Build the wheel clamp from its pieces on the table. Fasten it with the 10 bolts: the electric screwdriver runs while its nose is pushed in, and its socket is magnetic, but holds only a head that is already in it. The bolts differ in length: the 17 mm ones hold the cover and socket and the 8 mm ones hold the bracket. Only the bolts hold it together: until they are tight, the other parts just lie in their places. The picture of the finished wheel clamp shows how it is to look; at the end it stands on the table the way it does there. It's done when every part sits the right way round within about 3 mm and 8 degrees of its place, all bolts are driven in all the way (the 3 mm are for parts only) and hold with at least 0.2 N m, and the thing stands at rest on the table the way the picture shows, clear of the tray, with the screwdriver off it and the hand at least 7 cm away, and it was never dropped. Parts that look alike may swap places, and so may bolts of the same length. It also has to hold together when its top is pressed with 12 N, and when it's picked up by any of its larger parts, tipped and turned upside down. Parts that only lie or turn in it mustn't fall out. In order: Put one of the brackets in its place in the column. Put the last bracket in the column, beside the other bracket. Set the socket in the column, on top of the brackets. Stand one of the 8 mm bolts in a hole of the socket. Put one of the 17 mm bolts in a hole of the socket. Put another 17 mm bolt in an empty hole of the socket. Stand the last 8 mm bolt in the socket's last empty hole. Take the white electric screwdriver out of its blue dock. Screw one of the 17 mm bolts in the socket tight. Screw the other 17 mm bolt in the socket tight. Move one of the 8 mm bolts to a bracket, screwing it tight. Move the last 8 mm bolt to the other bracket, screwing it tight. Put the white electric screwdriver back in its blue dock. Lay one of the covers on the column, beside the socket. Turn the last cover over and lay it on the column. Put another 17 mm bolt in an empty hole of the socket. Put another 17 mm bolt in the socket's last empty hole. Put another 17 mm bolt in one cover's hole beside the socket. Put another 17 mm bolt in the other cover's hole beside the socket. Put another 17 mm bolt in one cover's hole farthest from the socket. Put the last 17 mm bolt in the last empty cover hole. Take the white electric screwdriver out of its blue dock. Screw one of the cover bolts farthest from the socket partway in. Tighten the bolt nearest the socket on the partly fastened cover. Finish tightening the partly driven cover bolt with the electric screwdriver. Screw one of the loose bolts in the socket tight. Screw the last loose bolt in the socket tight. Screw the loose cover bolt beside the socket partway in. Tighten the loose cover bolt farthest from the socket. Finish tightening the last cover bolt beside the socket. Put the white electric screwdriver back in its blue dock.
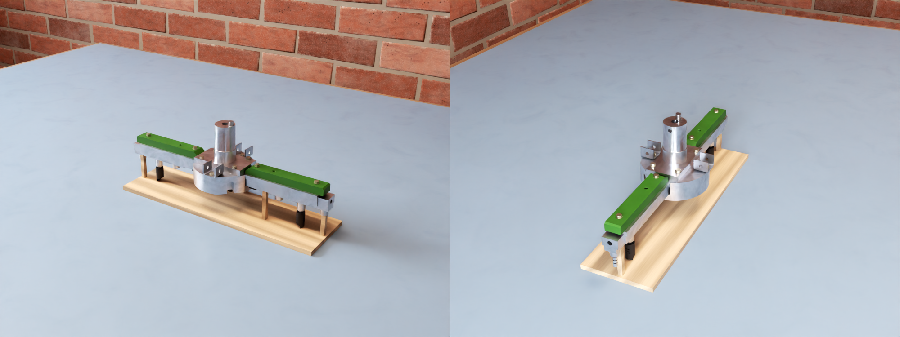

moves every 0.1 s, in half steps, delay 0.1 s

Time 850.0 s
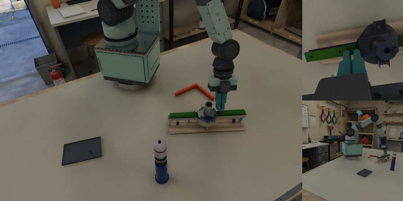C543 R563645392501596471400501500006e523520428

R498506499
R500504500
R502504501
R502504501
hold
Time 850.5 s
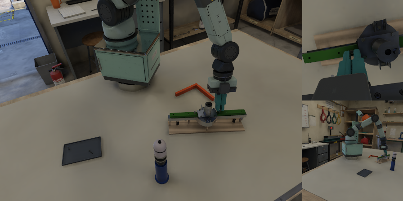C543 R563646392501596471400501500006e524521428

hold
R500500500
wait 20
R500500500500500500515
R500500500500500500505
hold
hold
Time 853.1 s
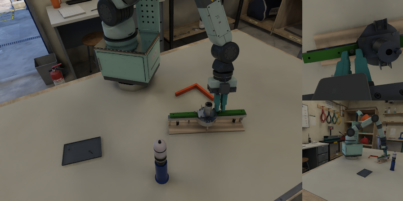C543 R563646392501596471400501500019e524521428

hold
hold
hold
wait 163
R500496500
R499490502
